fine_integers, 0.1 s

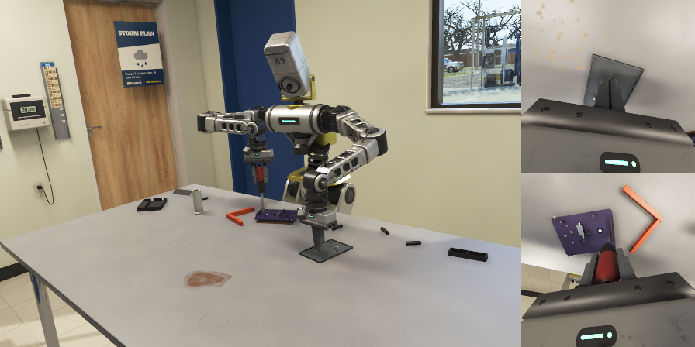R 333 22 160, 1 0 -100, 49 -87 0, 30. L 499 424 32, 0 0 -100, -10 -100 0, 2. Base. Camera 1415 1137 549, -68 -70 -23, -70 71 -9
33271,2213,15954,30348,8021,94,3034,49883,42441,3225,31360,-1560,-2,184,0,0,0

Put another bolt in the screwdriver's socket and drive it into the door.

33270,2213,16354,30323,8106,100,2036,49911,42457,3227,31352,-1559,4,0,-10,-2,0
